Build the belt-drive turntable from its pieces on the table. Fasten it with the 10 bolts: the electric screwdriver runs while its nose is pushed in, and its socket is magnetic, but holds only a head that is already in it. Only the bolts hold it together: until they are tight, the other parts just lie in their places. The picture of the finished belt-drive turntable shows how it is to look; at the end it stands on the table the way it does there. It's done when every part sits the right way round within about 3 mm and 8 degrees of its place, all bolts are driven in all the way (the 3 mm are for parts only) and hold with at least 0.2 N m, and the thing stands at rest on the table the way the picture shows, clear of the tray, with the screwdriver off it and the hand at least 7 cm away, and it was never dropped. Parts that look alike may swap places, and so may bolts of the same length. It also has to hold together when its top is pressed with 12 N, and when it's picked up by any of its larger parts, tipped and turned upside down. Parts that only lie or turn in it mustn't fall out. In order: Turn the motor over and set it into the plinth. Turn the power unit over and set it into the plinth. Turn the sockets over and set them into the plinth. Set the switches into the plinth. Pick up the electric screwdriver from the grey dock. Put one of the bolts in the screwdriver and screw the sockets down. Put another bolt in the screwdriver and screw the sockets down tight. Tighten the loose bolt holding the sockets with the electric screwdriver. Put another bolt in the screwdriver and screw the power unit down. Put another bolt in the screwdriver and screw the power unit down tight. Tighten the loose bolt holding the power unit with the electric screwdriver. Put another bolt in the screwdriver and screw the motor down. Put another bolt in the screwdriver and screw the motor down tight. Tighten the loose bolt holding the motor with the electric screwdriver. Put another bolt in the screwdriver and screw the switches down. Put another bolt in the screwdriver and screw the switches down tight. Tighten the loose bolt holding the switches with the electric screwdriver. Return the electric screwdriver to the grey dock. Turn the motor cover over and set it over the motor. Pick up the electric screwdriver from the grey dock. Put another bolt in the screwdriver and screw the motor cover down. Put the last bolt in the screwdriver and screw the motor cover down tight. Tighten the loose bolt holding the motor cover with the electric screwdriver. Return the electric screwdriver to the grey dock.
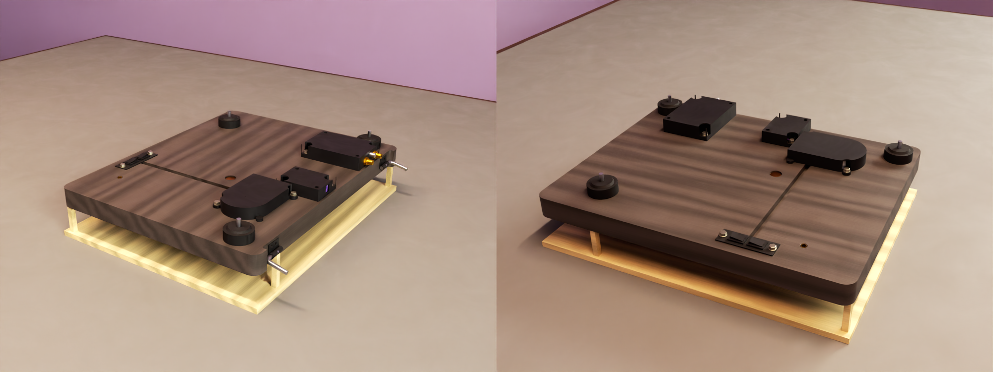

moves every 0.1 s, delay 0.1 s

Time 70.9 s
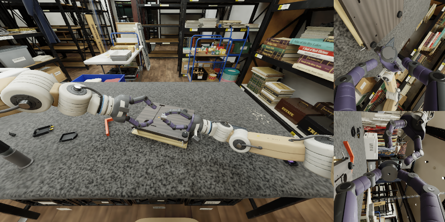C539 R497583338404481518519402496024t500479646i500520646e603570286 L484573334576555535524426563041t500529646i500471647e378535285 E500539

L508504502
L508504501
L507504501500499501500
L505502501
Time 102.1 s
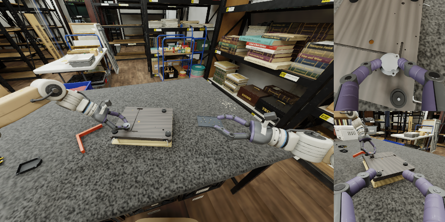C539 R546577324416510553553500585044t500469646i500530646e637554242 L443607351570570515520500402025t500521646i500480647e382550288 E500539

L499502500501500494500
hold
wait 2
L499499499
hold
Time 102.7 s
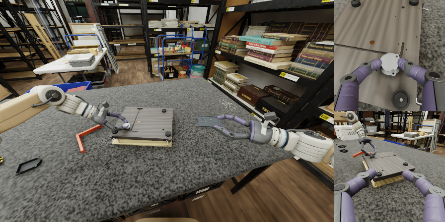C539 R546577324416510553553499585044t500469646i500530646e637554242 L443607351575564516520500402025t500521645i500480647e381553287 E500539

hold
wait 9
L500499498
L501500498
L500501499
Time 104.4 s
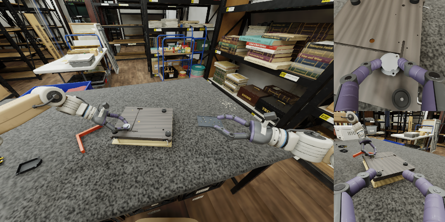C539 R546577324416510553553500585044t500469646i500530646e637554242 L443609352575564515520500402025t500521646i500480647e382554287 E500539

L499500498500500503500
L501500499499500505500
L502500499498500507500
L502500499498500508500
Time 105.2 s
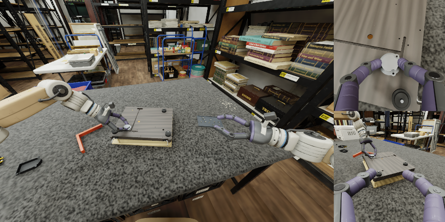C539 R546577324416510553553500585044t500469646i500530646e637554242 L443610352564576513520501402025t500521645i500480647e385550291 E500539

Lt500486495
hold
hold
hold
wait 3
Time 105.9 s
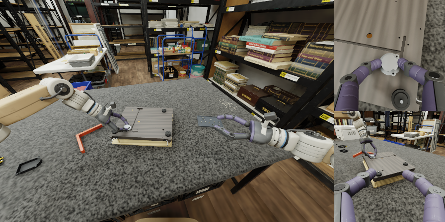C539 R546577324416510553553500585044t500469646i500530646e637554242 L443610352562578513520501402025t500521645i500480647e386549291 E500539

hold
hold
hold
hold
hold
hold
hold
hold
L500499499
L500500499
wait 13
Li500524489
Lt500493498i500512496
Lt500501500i500499500
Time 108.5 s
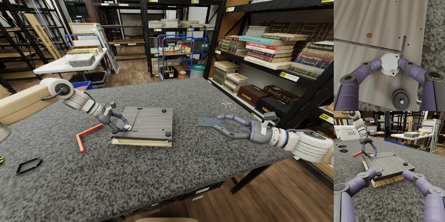C539 R546577325416510553553500585044t500469646i500530646e637554242 L443611352562577513520501402025t500521645i500480647e386549291 E500539

Lt500503500i500498500
Lt500504500i500496500
Lt500507500i500492500
Lt500508501i500491500
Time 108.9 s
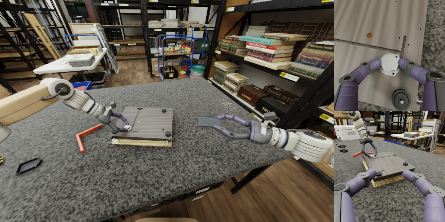C539 R546577325416510553553500585044t500469646i500530646e637554242 L443611352562578513520501402029t500524645i500478647e386549291 E500539

Lt500507501i500492500
Lt500506501i500494500
Li500499500
Li500502500
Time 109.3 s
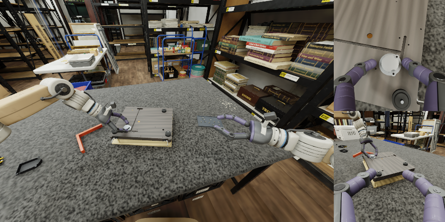C539 R546577325416510553553500585044t500469646i500530646e637554242 L443611352562577513520501402044t500530646i500469647e386549291 E500539

Li500503500
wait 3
L500498498t500502501
L500491498
L499482499
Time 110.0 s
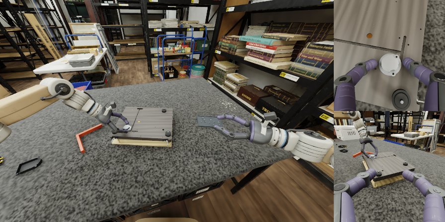C539 R546577324416510553553500585044t500469646i500530646e637554242 L443610352562578513520500402044t500532646i500471647e386549291 E500539

L500473499t500496500
L500472499
L500482499t500496499
hold
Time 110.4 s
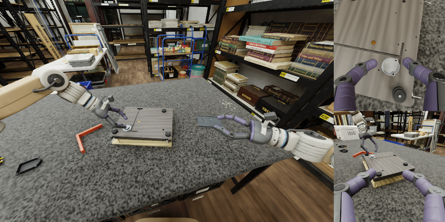C539 R546577324416510553553499585044t500469646i500530646e637554242 L443601352562578513520501402042t500530647i500471647e386544291 E500539

hold
hold
L500498498
hold
hold
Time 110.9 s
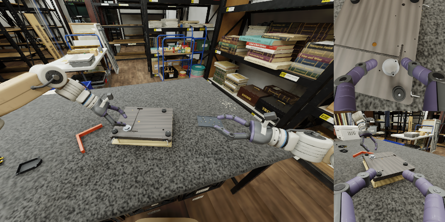C539 R546577324416510553553500585044t500469646i500530646e637554242 L444599352562578513520501402040t500528646i500471647e386543292 E500539

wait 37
B499497502
B495489507
B491478513
B488468518
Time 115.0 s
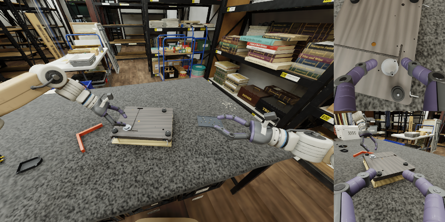C539 R546577324416510553553499585044t500469646i500530646e638554241 L444600352562577513520500402040t500528646i500471647e387543291 E500539

B485460523
B482454527
B480448531
B479446532
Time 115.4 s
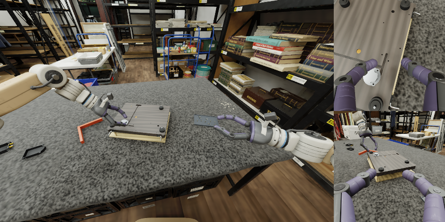C539 R546577324416510553553499585044t500469646i500530646e637554242 L444600352562577513520501402040t500528646i500471647e387543291 E500539

B479445533
B479446532
B480448531
B483454527
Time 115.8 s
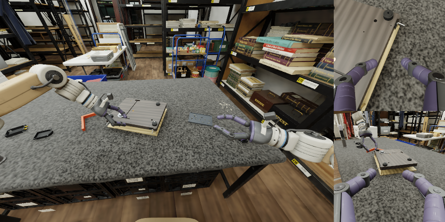C539 R546577325416510553553499585044t500469646i500530646e640554243 L444600352562577513520501402040t500528646i500471647e389543289 E500539

B485460523
B488470517
B491480512
B496490506
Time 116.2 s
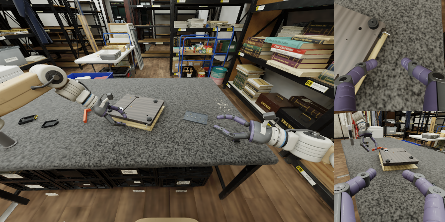C539 R545577325416510553553500585044t500469646i500530646e636554243 L443599352562578513520501402040t500528646i500471647e386543292 E500539

hold
hold
hold
hold
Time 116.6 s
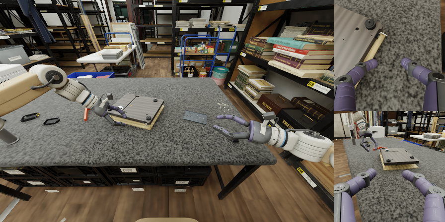C539 R545577325416510553553500585044t500469646i500530646e637554242 L443600352562578513520501402040t500528646i500471647e387543291 E500539

hold
hold
hold
hold
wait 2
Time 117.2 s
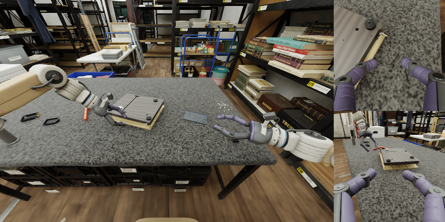C539 R546577324416510553553500585044t500469646i500530646e637554242 L444599352562578513520501402040t500528646i500471647e386543292 E500539

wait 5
Rt500496500i500503500
R500500500504499497500t500487500i500513500
R501501502509498492500
R501502504516496487500
R502504505522494482500
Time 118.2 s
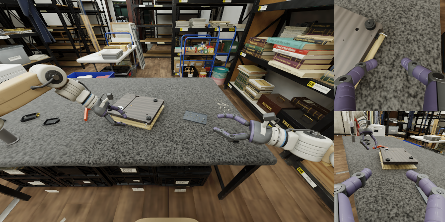C539 R546578325416511552552491585064t500459646i500540647e637554243 L444599352562578513520501402040t500528646i500471647e386543292 E500539

R502506506527491477500i500501500
R503506508531490474500
R503506508532488474500
R503506507532486474500
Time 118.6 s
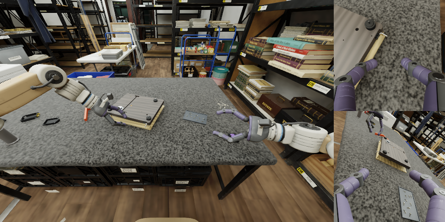C539 R547582328414520548530444577070t500456646i500543647e636554246 L444599352562578513520501402040t500528646i500471647e386543291 E500539

R503506506531485475500
R504506506531484475500
R504507507531483475500
R504507507531481475500
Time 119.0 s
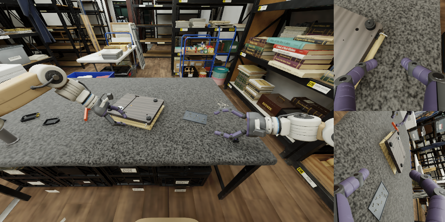C539 R550586331414532541487411543070t500456646i500543647e634554251 L444599352562578513520501402040t500528646i500471647e386543291 E500539

R504506506530480476500
R505506506529479476500e492490520
R506506506529477477500
R506505506528476477500
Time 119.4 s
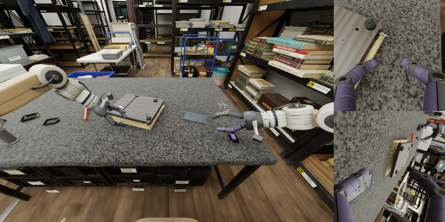C539 R553591335418546533448415491070t500456646i500543647e632552259 L444600352562578513520501402040t500528646i500471647e386544291 E500539

R507506506527476478500
R508506507527474478500
R508506507526472478500
R509506506525472478500
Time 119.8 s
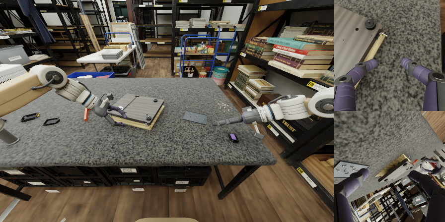C539 R557594339425561525439450439070t500456646i500543647e628548266 L444600352562578513520501402040t500528646i500471647e386544291 E500539

R510506506525471478500
R511506506524470478500
R511506506522469479500
R512506507520468479500e484481517
